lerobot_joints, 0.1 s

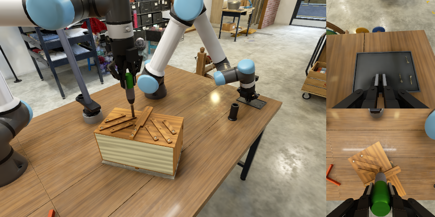R joints 42 3 88 92 90 42, 352 27 336, 1 0 -100, 0 100 0, 31. L joints -35 28 120 168 113 -132, 556 712 31, 3 49 -87, 100 -7 0, 6. Camera 854 -306 619, -58 58 -57, 72 70 -3
{"right_j1.pos": 42.4, "right_j2.pos": 3.4, "right_j3.pos": 88.3, "right_j4.pos": 91.8, "right_j5.pos": 90.1, "right_j6.pos": 42.5, "right_grip.pos": 36, "left_j1.pos": -34.7, "left_j2.pos": 27.9, "left_j3.pos": 120.4, "left_j4.pos": 168.1, "left_j5.pos": 113.0, "left_j6.pos": -132.4, "left_grip.pos": 7}

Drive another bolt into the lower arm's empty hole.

{"right_j1.pos": 42.4, "right_j2.pos": 3.5, "right_j3.pos": 88.8, "right_j4.pos": 92.3, "right_j5.pos": 90.2, "right_j6.pos": 42.5, "right_grip.pos": 25, "left_j1.pos": -34.7, "left_j2.pos": 27.7, "left_j3.pos": 120.4, "left_j4.pos": 167.8, "left_j5.pos": 113.0, "left_j6.pos": -132.4, "left_grip.pos": 0}
